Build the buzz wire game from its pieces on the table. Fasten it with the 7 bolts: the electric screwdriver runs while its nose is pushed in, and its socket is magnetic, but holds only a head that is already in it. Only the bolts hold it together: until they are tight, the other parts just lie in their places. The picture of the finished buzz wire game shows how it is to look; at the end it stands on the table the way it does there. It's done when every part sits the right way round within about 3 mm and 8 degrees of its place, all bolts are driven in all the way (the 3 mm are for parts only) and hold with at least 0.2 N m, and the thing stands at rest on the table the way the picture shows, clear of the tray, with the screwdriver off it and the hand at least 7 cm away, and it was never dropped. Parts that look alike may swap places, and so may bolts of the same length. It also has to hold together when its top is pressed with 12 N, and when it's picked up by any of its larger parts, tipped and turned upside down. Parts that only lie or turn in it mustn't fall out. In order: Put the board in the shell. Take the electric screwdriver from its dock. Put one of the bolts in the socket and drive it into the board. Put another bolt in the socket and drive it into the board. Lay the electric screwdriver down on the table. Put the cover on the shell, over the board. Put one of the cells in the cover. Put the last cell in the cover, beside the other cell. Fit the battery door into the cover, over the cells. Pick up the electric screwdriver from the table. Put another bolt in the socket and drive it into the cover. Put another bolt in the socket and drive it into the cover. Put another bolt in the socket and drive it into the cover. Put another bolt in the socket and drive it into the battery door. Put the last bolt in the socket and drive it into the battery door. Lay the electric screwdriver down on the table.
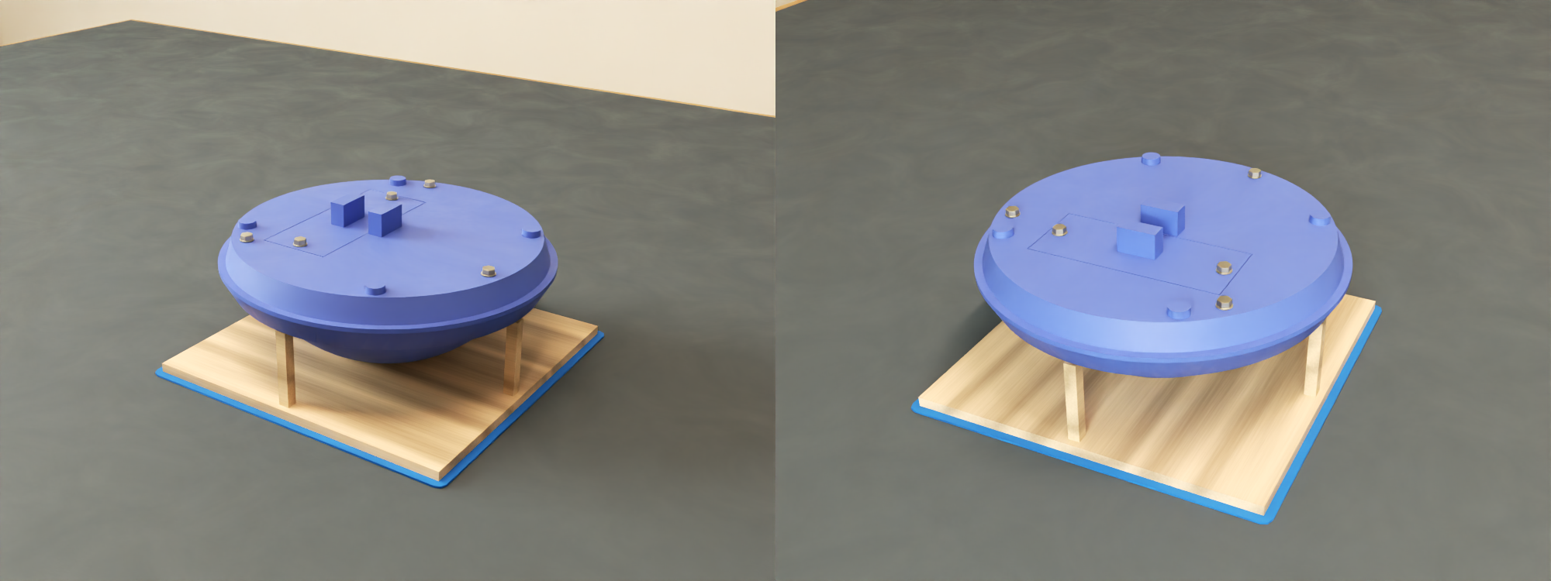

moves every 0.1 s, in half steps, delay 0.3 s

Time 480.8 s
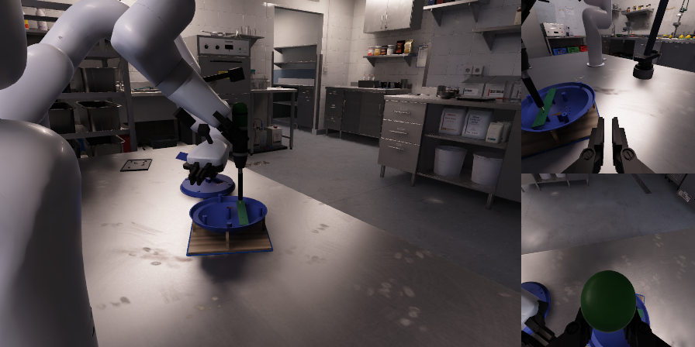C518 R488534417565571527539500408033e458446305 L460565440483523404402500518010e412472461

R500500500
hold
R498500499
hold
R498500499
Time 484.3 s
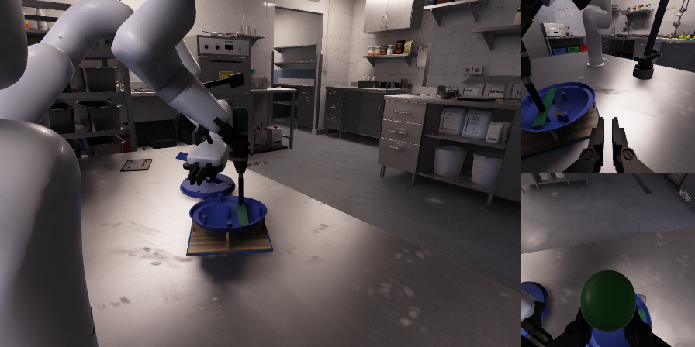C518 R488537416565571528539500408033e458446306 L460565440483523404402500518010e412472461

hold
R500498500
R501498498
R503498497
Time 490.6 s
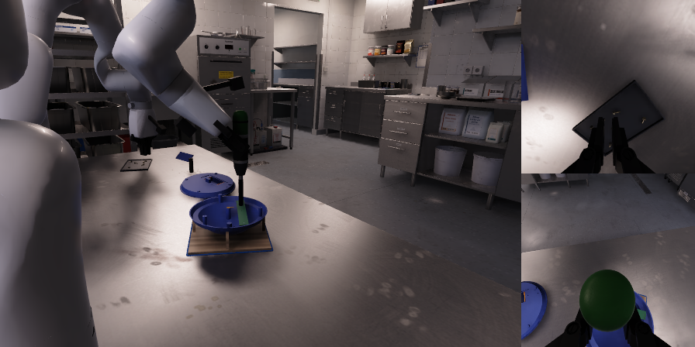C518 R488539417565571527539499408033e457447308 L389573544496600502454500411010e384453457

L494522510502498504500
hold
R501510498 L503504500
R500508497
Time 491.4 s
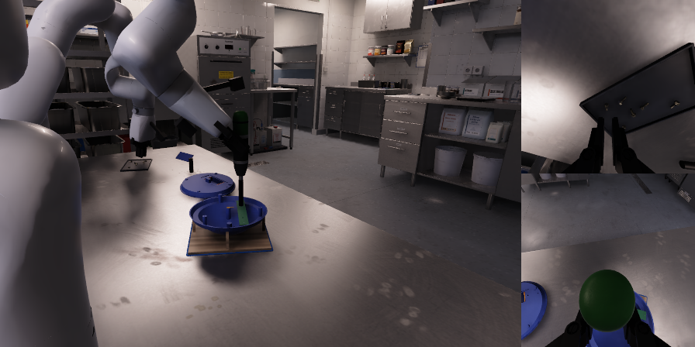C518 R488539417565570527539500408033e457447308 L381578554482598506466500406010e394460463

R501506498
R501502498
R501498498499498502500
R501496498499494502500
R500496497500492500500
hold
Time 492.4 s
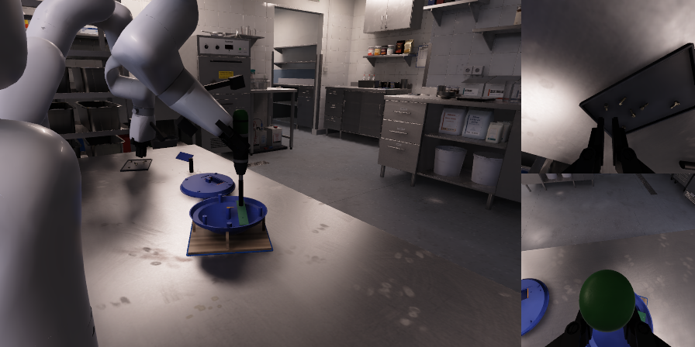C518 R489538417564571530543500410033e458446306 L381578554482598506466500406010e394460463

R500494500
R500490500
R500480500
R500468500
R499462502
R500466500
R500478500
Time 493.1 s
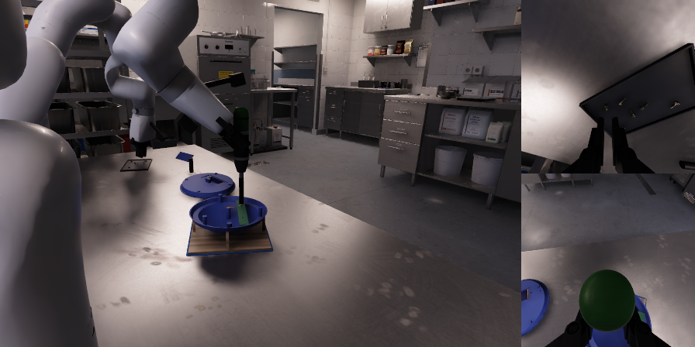C518 R489536417564571530542500409033e458446305 L381578554482598506466500406010e394460463

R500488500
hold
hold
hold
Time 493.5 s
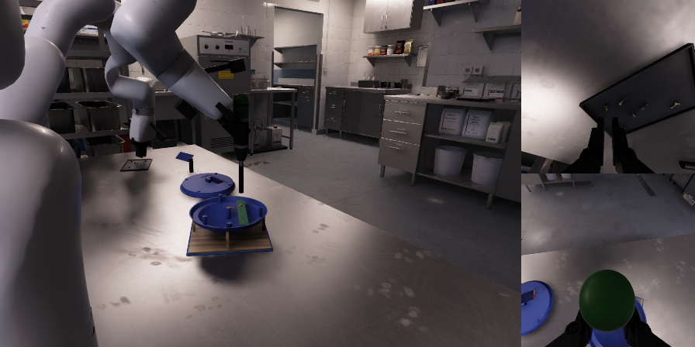C518 R489529417564571530543500410033e460446302 L381578554482598506466500406010e394460463

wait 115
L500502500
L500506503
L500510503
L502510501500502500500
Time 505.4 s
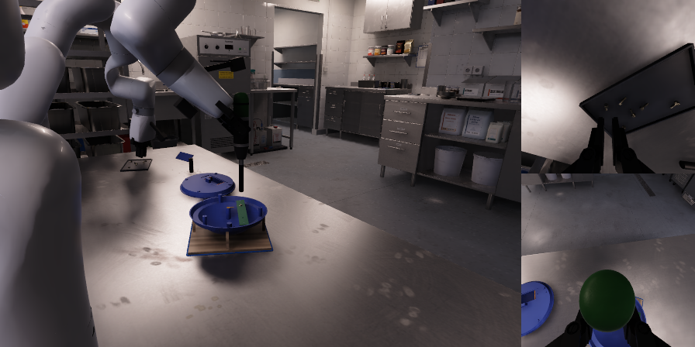C518 R489529417564571530543500410033e460446302 L381578554482598506466500406010e394460463

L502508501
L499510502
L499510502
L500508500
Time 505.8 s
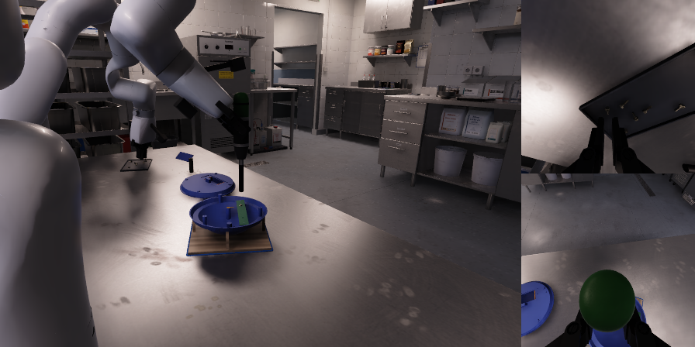C518 R489529417564571530543500410033e460446301 L382580555482598506465500406010e394461464

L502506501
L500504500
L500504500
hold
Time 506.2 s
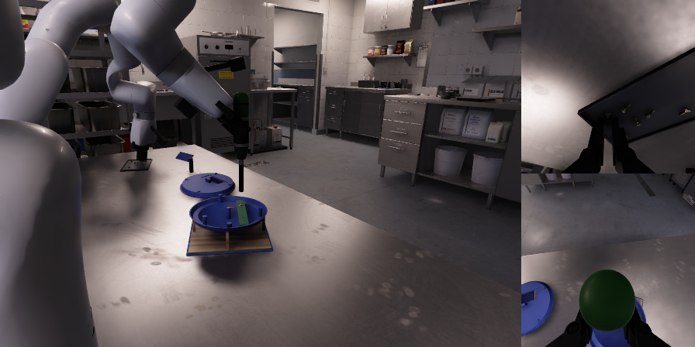C518 R489529417564571530543500410033e460446301 L382582555482598506465500406010e395462466

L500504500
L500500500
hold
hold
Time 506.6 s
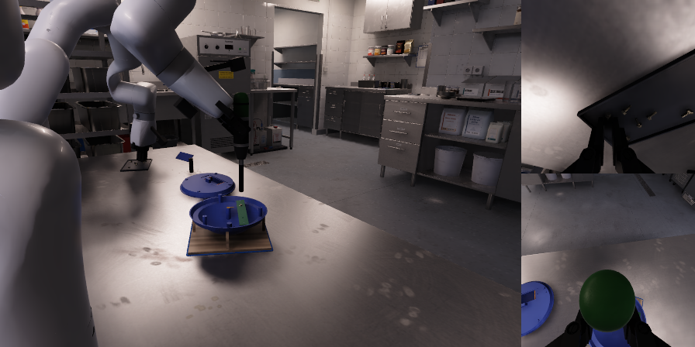C518 R489529417564571530543500410033e460446301 L381582555482598506465500406010e395462466

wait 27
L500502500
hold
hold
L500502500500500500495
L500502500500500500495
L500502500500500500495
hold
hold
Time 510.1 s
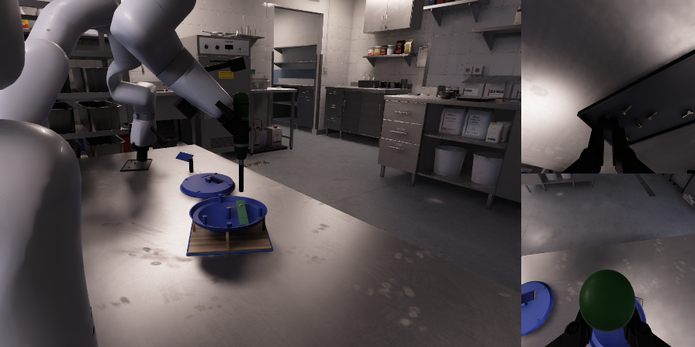C518 R489529417564571530543500410033e460446302 L382582555482598506465500406007e395462466

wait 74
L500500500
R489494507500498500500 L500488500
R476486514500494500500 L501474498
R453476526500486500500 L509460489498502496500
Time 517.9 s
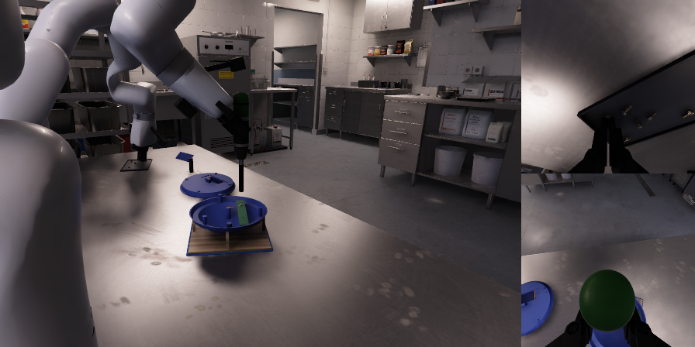C518 R489529417564571530543500410033e460446302 L382583555482598506465500406002e395462466

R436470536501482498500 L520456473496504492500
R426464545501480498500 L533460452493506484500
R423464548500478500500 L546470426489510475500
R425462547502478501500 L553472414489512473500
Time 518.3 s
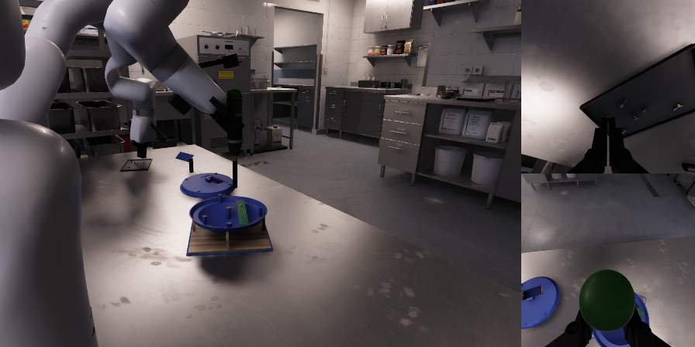C518 R484527420562571533547500412033e459446302 L382578554483598506465499407002e393459463

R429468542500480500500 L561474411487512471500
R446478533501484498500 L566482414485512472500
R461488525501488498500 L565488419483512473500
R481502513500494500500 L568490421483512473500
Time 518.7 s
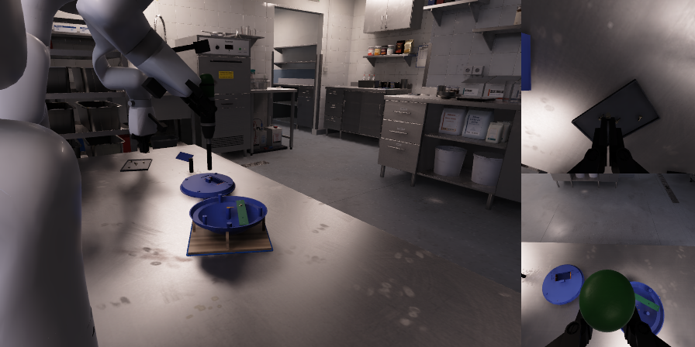C518 R467519430556571543561500420033e456446305 L391570540499600501459500409002e380450453

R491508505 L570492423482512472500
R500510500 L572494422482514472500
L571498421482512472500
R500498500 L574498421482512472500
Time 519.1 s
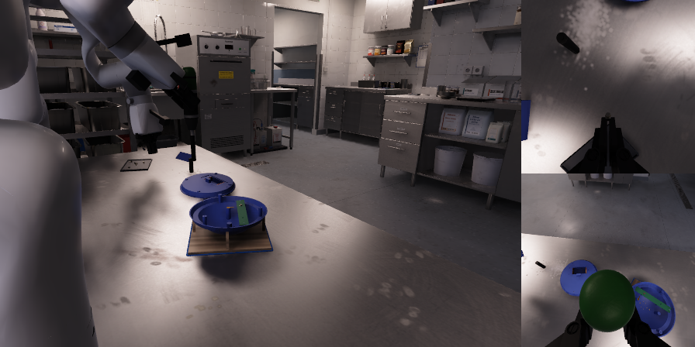C518 R458517435553570548567500426033e454447308 L406567522519598489450500413002e369447445

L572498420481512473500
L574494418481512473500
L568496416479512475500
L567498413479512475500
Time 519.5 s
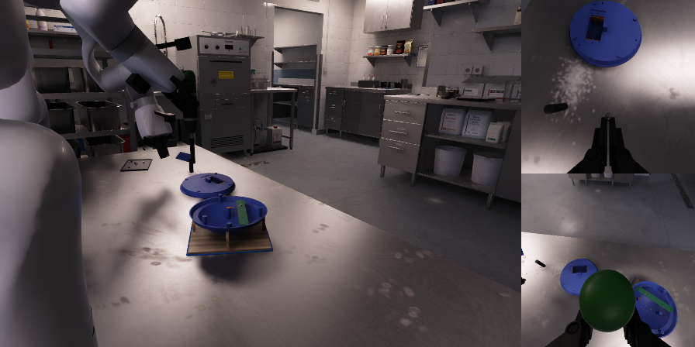C518 R458518435553570548568500426033e454447309 L421566504537589474442500418002e367447443

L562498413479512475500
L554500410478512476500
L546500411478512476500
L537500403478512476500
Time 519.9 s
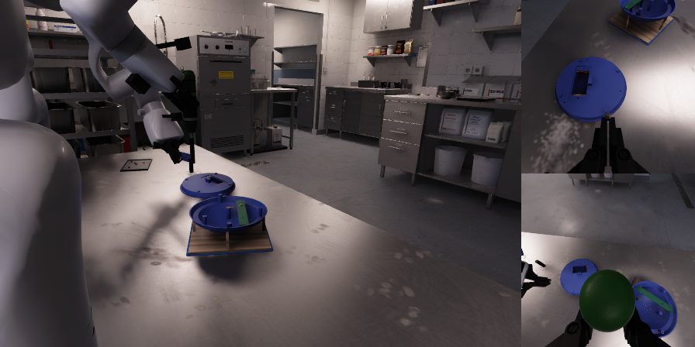C518 R458518435553570548568500426033e454447309 L437565486549576457435500424002e370447443

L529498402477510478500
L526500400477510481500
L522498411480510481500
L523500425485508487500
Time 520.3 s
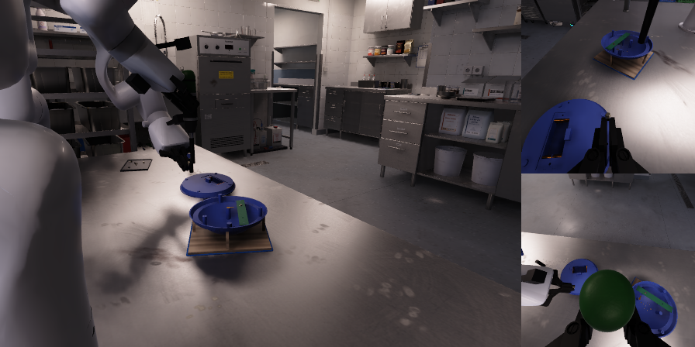C518 R458518435553570548568500426033e454447309 L447565466556559442428500431002e375447444

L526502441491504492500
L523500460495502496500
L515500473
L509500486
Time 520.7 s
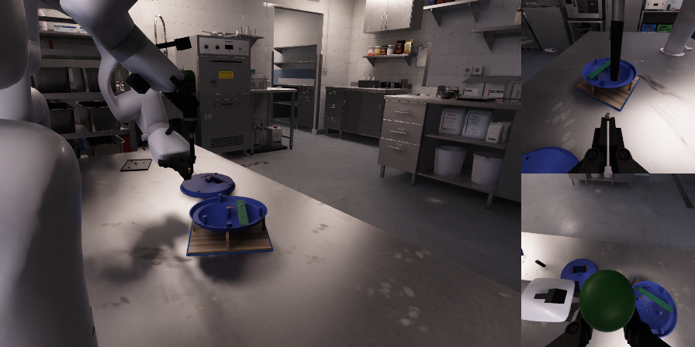C518 R458518435553570548567500426033e454447309 L453564446558542430423500436002e381449444

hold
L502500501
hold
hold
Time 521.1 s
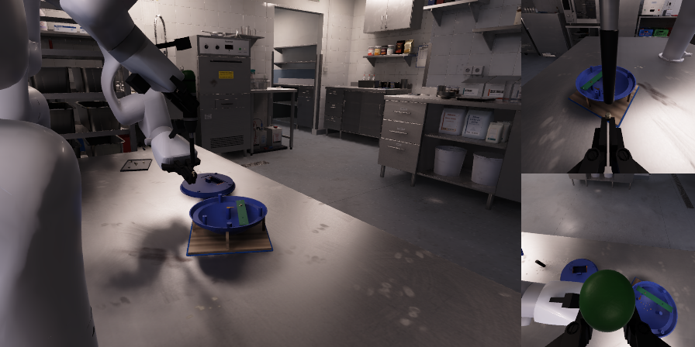C518 R458518435553570548567500426033e454447309 L457564439558540428422500437002e383449443

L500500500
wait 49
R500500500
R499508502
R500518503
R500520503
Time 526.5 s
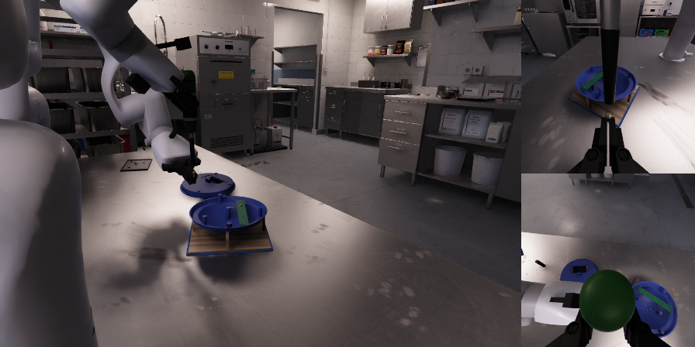C518 R458518435553570548568500426033e454447309 L457564439558540428422500437002e383449443

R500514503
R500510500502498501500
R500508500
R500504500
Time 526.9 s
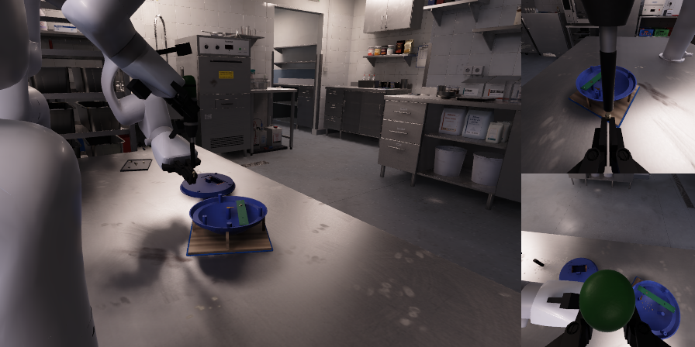C518 R458522436553570548567500426033e453447310 L457564439558540428422500437002e383449443

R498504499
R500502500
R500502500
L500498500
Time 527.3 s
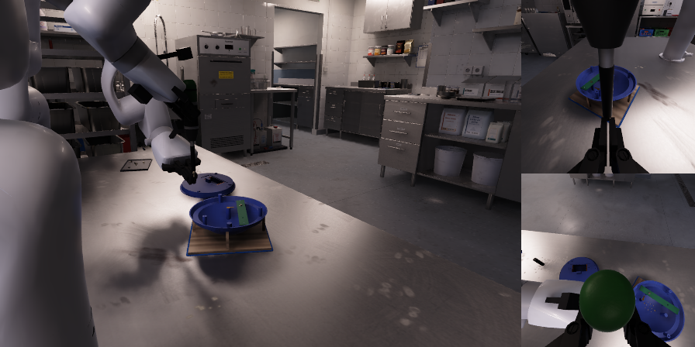C518 R458524436552571548568500427033e453447311 L457564439558540428422500437002e383449443

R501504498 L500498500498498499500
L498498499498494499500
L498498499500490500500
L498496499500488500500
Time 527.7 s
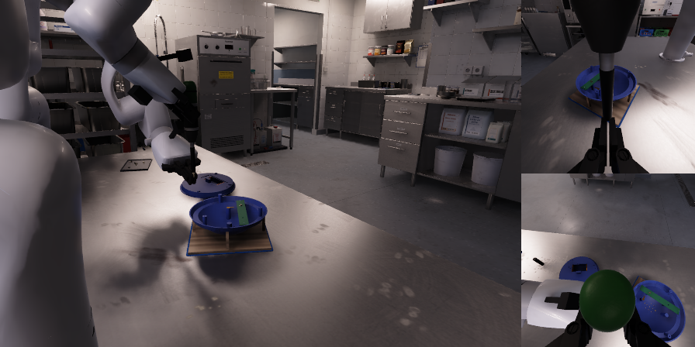C518 R458524436552570549568501427033e453447311 L457564439558540429422500437002e383449443

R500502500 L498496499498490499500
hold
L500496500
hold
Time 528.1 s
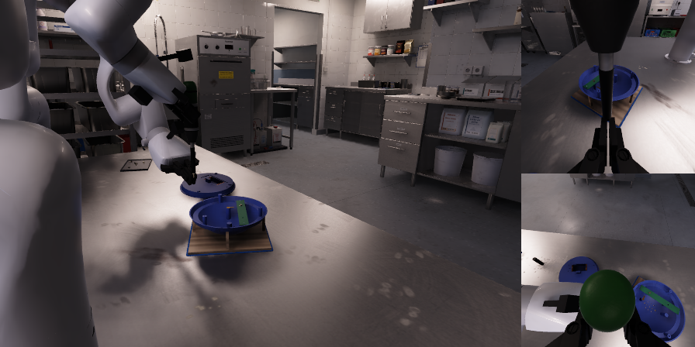C518 R458524436552571549568501427033e453447311 L457565439562540432427499432002e380448442

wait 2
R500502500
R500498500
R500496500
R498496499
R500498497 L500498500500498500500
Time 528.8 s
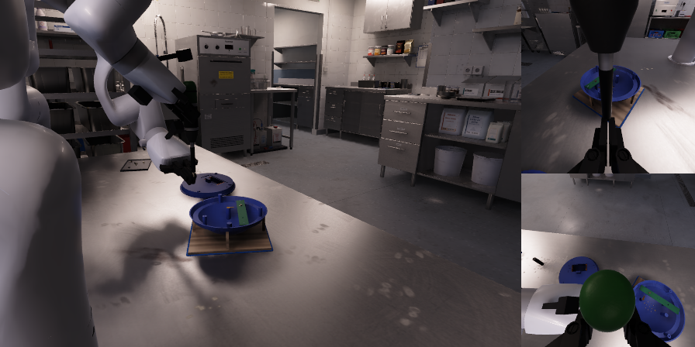C518 R458524436552570548568500427033e453447311 L457564439564539434428499431002e380448442

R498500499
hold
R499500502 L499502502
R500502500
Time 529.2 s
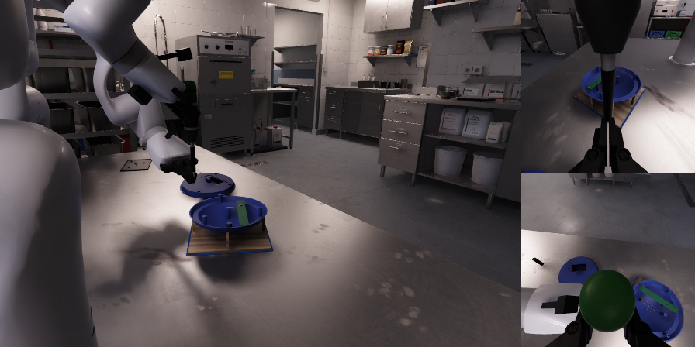C518 R458524435552570548568500427033e453447310 L457564439564539434428500430002e379448442

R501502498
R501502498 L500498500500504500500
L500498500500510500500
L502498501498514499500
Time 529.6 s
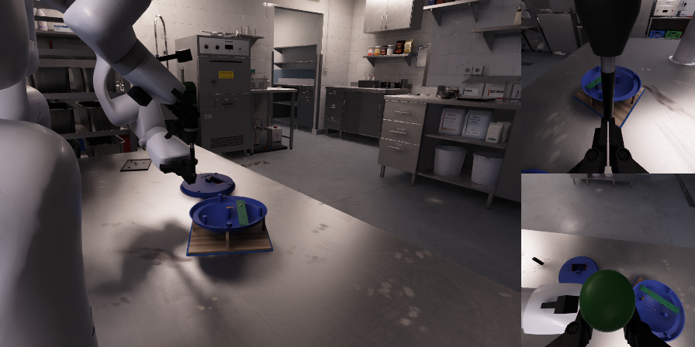C518 R458525436552570549568500427033e453447311 L457564439564539434429500430002e379448442

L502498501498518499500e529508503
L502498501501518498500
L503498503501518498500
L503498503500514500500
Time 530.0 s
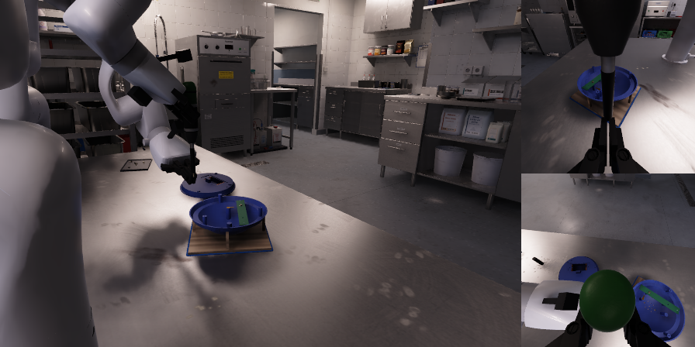C518 R458525436552570549568501427033e453447310 L457564439559539429423499436002e382449443

L502498501499508502500
hold
L499498502498500499500
hold
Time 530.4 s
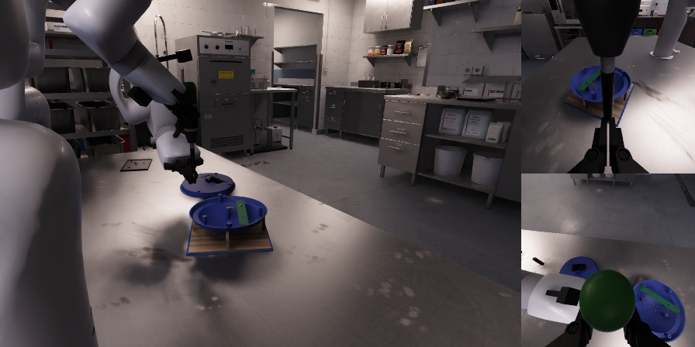C518 R458525436552570549568501427033e453447310 L457564440550539423416500446002e387450444

hold
hold
hold
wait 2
L500498500500500500504
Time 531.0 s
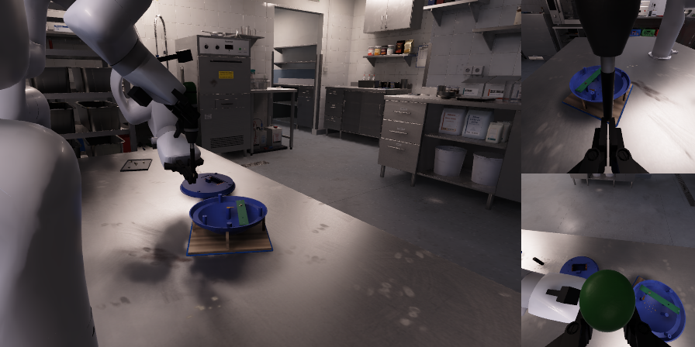C518 R458525436552570549568501427033e453447310 L457564440550539422416500446002e388451444

hold
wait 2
R499490502
R500480500
R504474495500502500500
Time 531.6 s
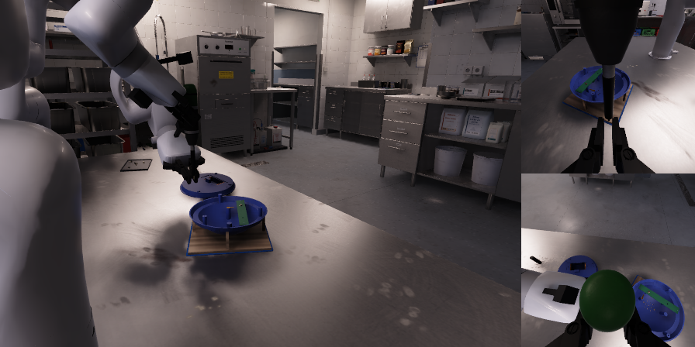C518 R458526435552571548568500427033e453447311 L457564440550539423416500446010e387451444

R522480477500508500500
R543498455501514498500
R560506438501518498500
R563506428500520500500
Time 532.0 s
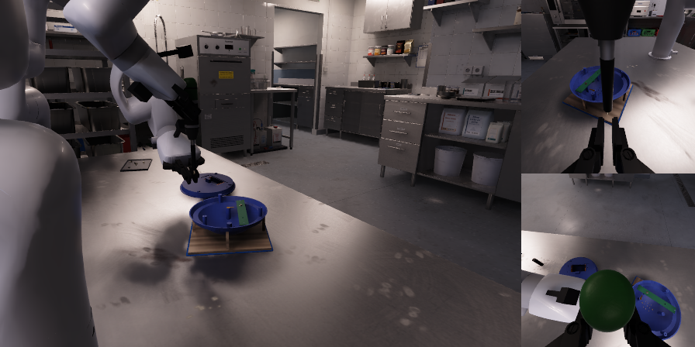C518 R460522433553571547566500425033e454447308 L457564440550539422416500446010e387451444

R567508423500522500500
R568512424500522500500e530500452
R570512428500522500500
R564510436500520500500
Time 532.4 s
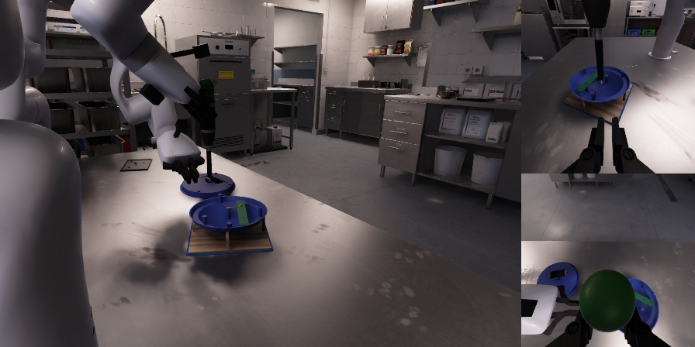C518 R472523420558570541557501418033e458446300 L457564440550539422416500446010e387451444

R550508446500516500500
R537508458500512500500
R520512475498508499500
R510518488
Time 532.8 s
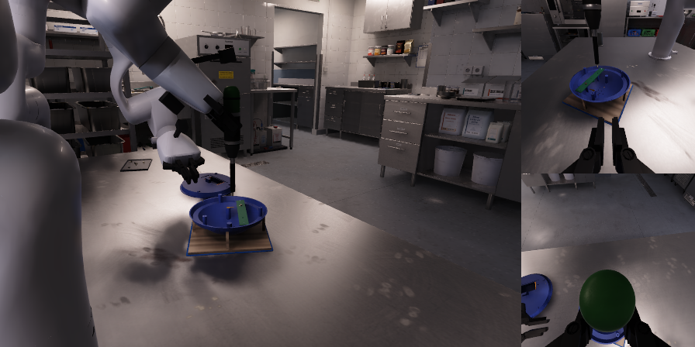C518 R488526404564570531542501409033e465447287 L457564440550539422416500446010e387451444

R503520497
R501524498
R500522500
R499516502
